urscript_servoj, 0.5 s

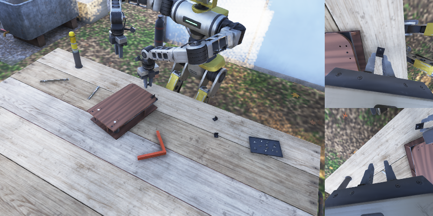R joints 106 61 -105 114 -84 86 62, 401 -261 182, 1 0 -100, 18 98 0, 29. L joints 92 1 -112 92 -88 68 -14, 370 -58 61, 0 0 -100, -97 24 0, 20. Torso joints 378. Base. Camera 1131 686 921, -55 -45 -70, -68 74 6
servoj([1.8470, 1.0703, -1.8377, 1.9943, -1.4656, 1.4927, 1.0794]) # right
rq_move(187) # right
servoj([1.6099, 0.0198, -1.9523, 1.5978, -1.5406, 1.1919, -0.2445]) # left
rq_move(210) # left
set_torso([0.378])
set_base([0.000, 0.000, 0.0000])

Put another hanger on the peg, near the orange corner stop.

servoj([1.6299, 0.0283, -1.9349, 1.6097, -1.5231, 1.2095, -0.2476]) # left
rq_move(229) # left
set_base([0.000, 0.000, 0.0004])
